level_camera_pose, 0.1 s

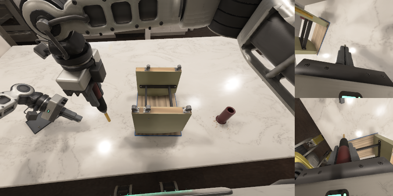R -145 284 217, 0 100 0, 7 0 100, 30. L -298 484 253, 76 63 -15, -65 72 -25, 2. Base. Head -4 53. Camera 1308, 0 80 60, 100 0 0
R464571304500600500507500600030 L425621313576563485435572475002 B500500500 E500500

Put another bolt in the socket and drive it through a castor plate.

R464571304500600500507500600020 L432620311583554484446567449000
